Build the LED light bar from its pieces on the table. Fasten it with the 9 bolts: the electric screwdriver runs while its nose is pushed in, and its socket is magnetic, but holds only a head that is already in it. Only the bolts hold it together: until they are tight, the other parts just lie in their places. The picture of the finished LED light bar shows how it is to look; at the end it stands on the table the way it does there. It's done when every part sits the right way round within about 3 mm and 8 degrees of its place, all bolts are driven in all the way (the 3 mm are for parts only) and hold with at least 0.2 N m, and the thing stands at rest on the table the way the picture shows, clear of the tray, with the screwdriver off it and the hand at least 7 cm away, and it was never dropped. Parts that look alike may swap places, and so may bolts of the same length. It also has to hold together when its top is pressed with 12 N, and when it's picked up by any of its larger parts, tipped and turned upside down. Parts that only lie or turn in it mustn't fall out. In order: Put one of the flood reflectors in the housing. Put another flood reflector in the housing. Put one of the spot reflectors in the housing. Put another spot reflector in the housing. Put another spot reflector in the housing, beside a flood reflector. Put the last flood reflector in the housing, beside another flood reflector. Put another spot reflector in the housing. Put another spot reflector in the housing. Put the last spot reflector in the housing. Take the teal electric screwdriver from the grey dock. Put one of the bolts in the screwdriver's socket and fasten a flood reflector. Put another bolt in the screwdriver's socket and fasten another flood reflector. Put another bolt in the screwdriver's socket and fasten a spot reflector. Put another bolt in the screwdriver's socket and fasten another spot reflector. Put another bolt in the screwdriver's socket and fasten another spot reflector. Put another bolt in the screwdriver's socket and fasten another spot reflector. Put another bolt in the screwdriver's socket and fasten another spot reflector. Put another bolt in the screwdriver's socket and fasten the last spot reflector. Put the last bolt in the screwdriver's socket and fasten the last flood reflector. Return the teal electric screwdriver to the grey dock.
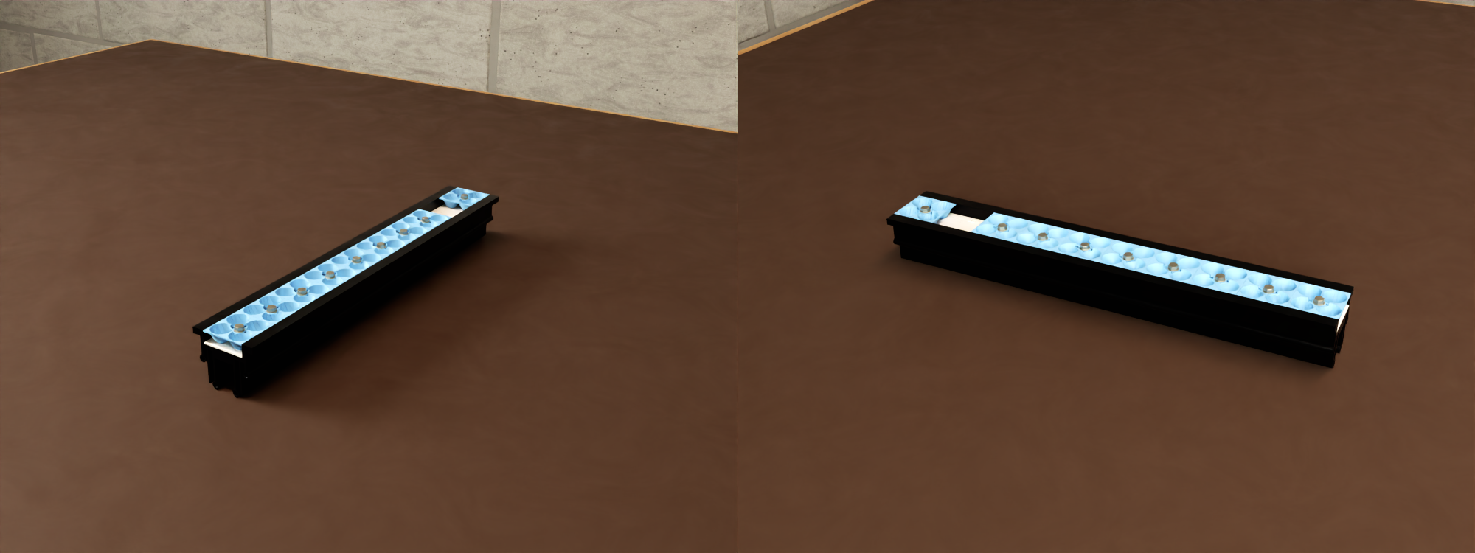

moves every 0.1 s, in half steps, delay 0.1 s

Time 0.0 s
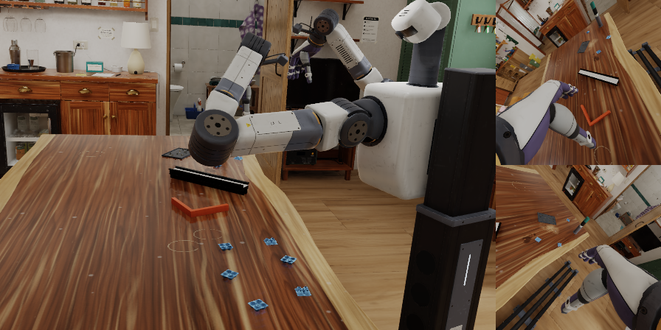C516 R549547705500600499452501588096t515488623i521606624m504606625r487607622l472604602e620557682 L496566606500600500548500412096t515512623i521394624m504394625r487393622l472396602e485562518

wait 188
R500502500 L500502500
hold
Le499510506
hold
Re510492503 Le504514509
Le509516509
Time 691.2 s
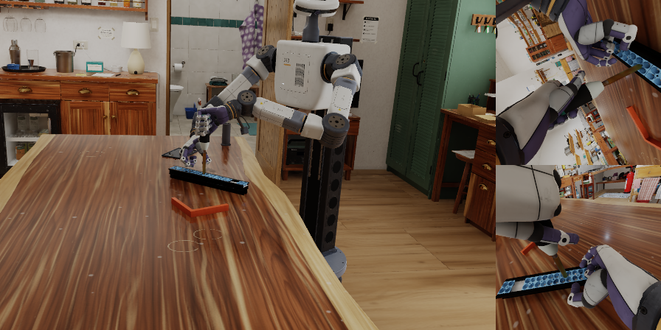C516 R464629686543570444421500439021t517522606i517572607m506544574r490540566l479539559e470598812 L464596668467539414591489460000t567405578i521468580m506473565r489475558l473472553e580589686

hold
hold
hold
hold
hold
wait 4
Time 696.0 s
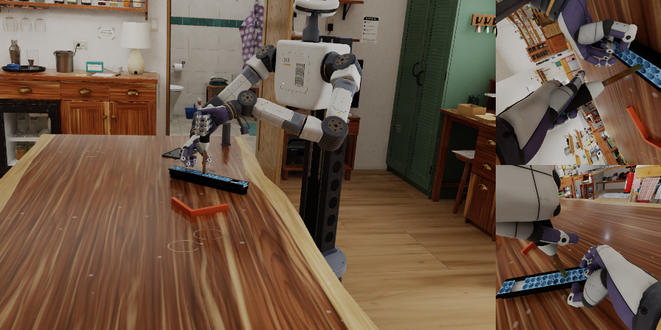C516 R464629686543570444421500439021t517522606i517572607m506544574r490540566l479539559e470598812 L464596667467539414591489460000t567405578i521468580m506473565r489475558l473472553e580593689

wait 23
L500500500
L500504500
L500506500
L500508500
L499508498
L499508498
L499508498
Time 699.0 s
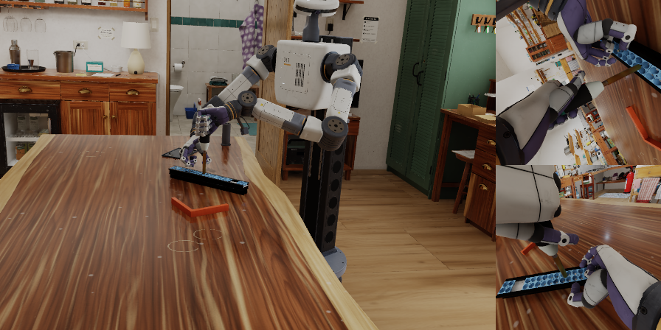C516 R464629686543570444421500439021t517522606i517572607m506544574r490540566l479539559e470598812 L464597667467540414591489460000t567405578i521468580m506473565r489475558l473472553e580593689

hold
L499508498
hold
L499510498
hold
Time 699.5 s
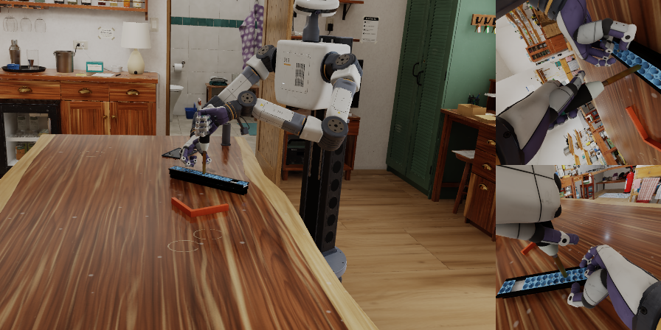C516 R464629686543570444421500439021t517522606i517572607m506544574r490540566l479539559e470598812 L464597667467540414591489460000t567405578i521468580m506473565r489475558l473472553e580593689

hold
hold
hold
hold
L499510498
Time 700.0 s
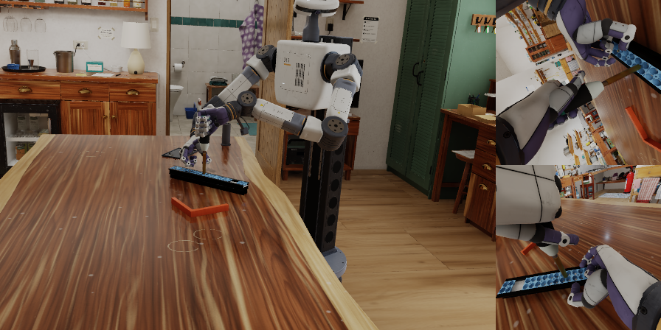C516 R464629686543570444421500439021t517522606i517572607m506544574r490540566l479539559e470598812 L464597667467540414591489460000t567405578i521468580m506473565r489475558l473473553e580593689

hold
hold
hold
hold
hold
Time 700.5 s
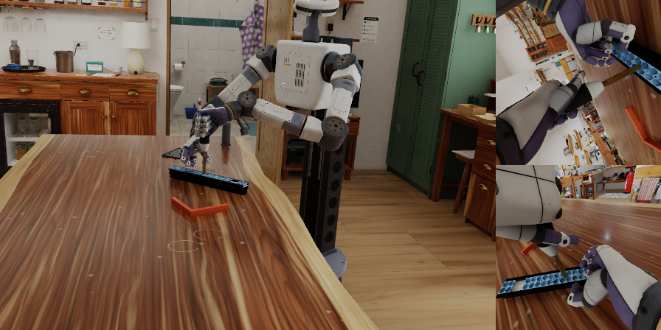C516 R464629686543570444421500439021t517522606i517572607m506544574r490540566l479539559e470598812 L464597667467540415591489460000t567405578i521468580m506473565r489475558l473473553e580593689

L500510497
hold
hold
hold
L499510498
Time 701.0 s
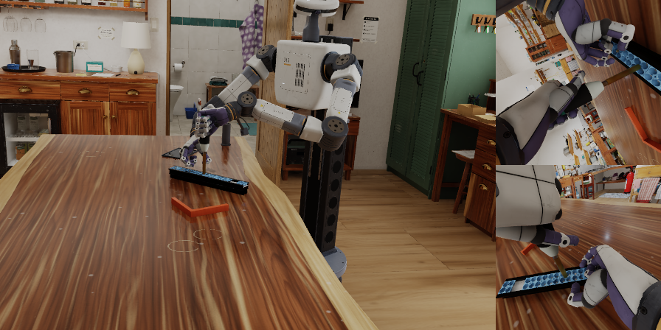C516 R464629686543570444421500439021t517522606i517572607m506544574r490540566l479539559e470598812 L464598667467540415591489460000t567405578i521468580m506473565r489475558l473473553e580593689

hold
hold
hold
L500510500
hold
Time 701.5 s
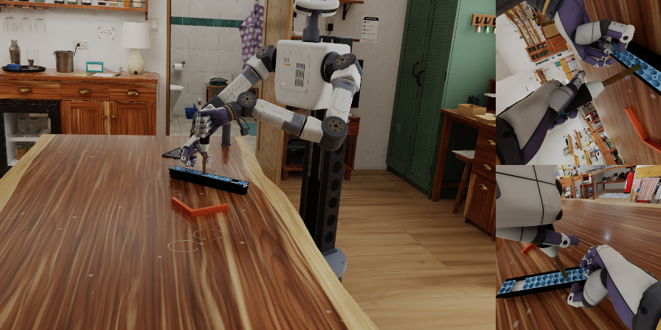C516 R464629686543570444421500439021t517522606i517572607m506544574r490540566l479539559e470598812 L464598667467540415591489460000t567405578i521468580m506473565r489475558l473473553e580593689

Lr500497496
hold
L499510498
hold
hold
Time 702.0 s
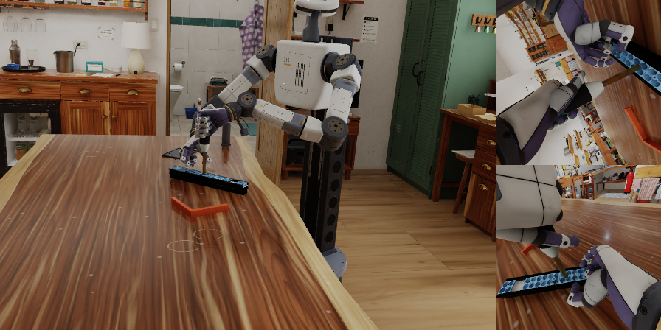C516 R464629686543570444421500439021t517522606i517572607m506544574r490540566l479539559e470598812 L464598667467540415591489460000t567405578i521468580m506473565r489475558l473473553e580593689

hold
L500510497
hold
hold
L499510498
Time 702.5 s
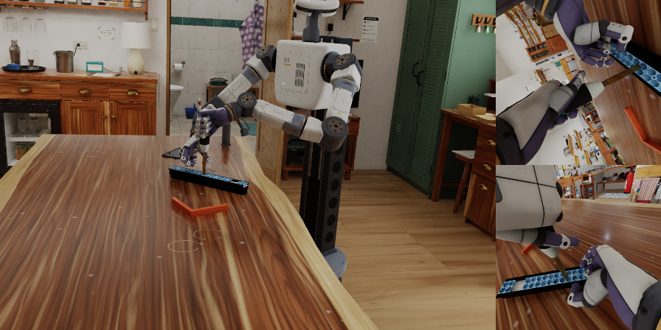C516 R464629686543570444421500439021t517522606i517572607m506544574r490540566l479539559e470598812 L464598667467540415591489460000t567405578i521468580m506473565r489475558l473473553e580593689

Lr500497496l501500499
Li500501495r499497495
Ll501500498
hold
hold
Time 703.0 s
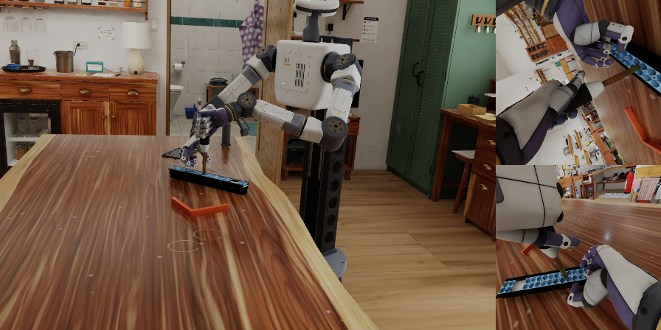C516 R464629686543570444421500439021t517522606i517572607m506544574r490540566l479539559e470598812 L464598667467540415591489460000t567404578i521468580m506474565r489475557l473473553e580593689

Le501524519
hold
hold
hold
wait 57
R495498503
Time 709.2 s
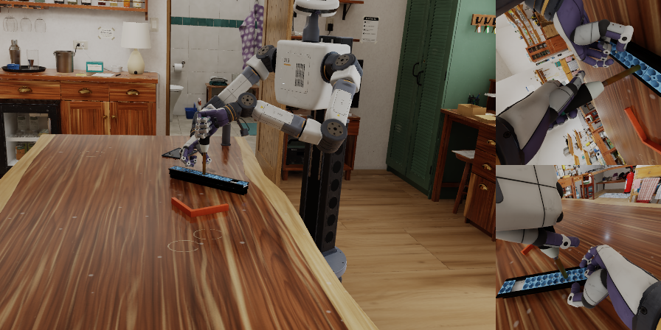C516 R464629686543570444421500439021t517522606i517572607m506544574r490540566l479539559e470598812 L464598667467540415591489460000t567404578i521468580m506474565r489475557l473473552e579596691

R488492511 L502506499
R473482521 L502502499
R460472533t500503500i500497500e469480532 L500500497498500501500
R454470550503504500500t501512500i501488500 L508500494503500508500
R461474562508508501500 L520502486506500515500
